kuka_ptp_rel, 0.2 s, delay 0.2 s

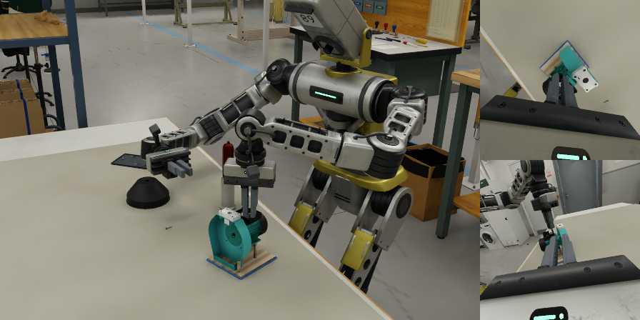R joints 39 36 -33 79 136 -61 98, 528 -107 173, 17 99 3, 99 -17 0, 10. L joints 83 25 -74 79 81 -102 90, 515 121 145, 0 1 -100, 61 -79 0, 6. Torso joints 330. Base. Camera 1278 920 724, -62 -68 -38, -74 67 1

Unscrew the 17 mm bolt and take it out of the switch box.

R: PTP_REL {A1 0.09, A2 0.04, A3 -0.01, A4 0.08, A5 -0.01, A6 0.04, A7 0.14}
L: PTP_REL {A1 0.25, A2 -0.05, A3 -0.24, A4 0.10, A5 -0.05, A6 -0.08, A7 20.55}
L: GRIP(5.5)
SET_torso({t1 -1.0})
